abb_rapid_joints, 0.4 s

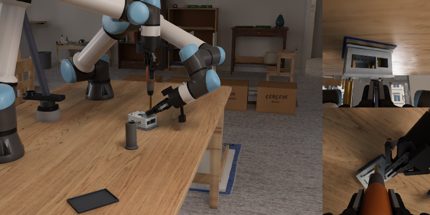R joints 35 14 93 107 90 5, 455 22 219, -2 0 -100, 50 -86 -1, 34. L joints 26 52 59 53 70 12, 472 -18 74, -86 4 -51, -5 -100 0, 4. Camera 910 -1527 524, -25 93 -27, 97 26 0
T_ROB_R: MoveAbsJ [35.0,14.1,93.1,107.0,89.7,4.9], vmax, fine, tool0;
T_ROB_R: g_MoveTo 34.0;
T_ROB_L: MoveAbsJ [25.8,52.2,59.1,53.4,70.1,12.2], vmax, fine, tool0;
T_ROB_L: g_MoveTo 4.4;

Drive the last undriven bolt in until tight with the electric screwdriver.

T_ROB_R: MoveAbsJ [34.9,13.8,93.4,107.2,89.6,4.7], vmax, fine, tool0;
T_ROB_R: g_MoveTo 0.0;
T_ROB_L: g_MoveTo 7.2;
